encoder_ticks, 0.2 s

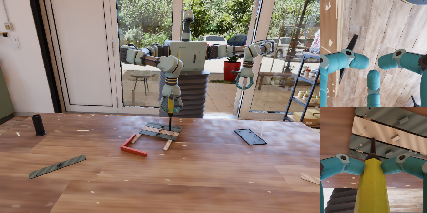R joints 96 41 -100 91 -116 102 -28, 533 -240 130, -3 2 -100, -70 -71 1, 25, tips 0 -21 131, 18 9 132, -18 10 132. L joints 110 64 -107 130 -114 103 -120, 368 296 172, 0 0 -100, -88 -47 0, 15, tips 0 15 132, 13 -8 133, -14 -8 133. Torso joints 306. Base. Camera 1359 -481 511, -90 20 -38, 21 98 2
3137,2515,915,3081,734,3207,1731,25,0,-21,131,18,9,132,-18,10,132,3303,2778,835,3527,745,3221,682,15,0,15,132,13,-8,133,-14,-8,133,306,0,0,2048

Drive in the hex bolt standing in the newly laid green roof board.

3143,2513,911,3077,739,3211,1728,10,0,-11,125,6,-1,124,-7,3,124,3305,2777,835,3526,747,3223,681,15,0,15,132,13,-8,133,-14,-8,133,305,0,0,2048
